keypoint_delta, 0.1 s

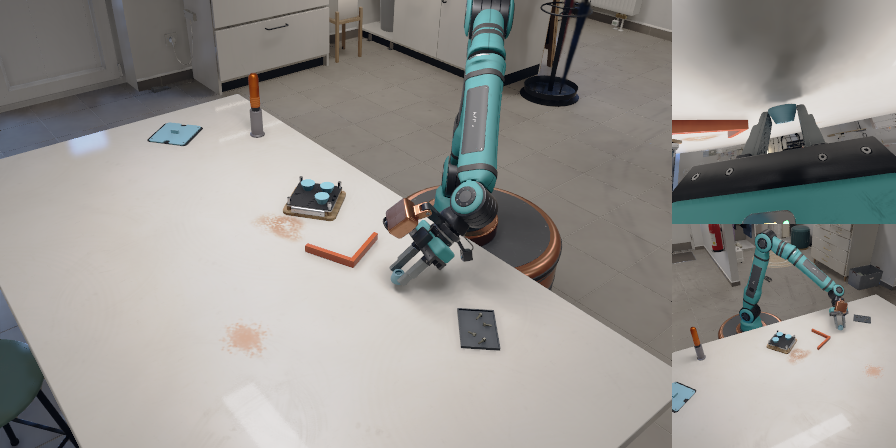R 144 901 1115, -70 68 -22, 31 0 -95, 37. Base. Camera 1691, 0 57 82, 100 0 0

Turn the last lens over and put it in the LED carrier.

R481482494533528505529528515 B500500500
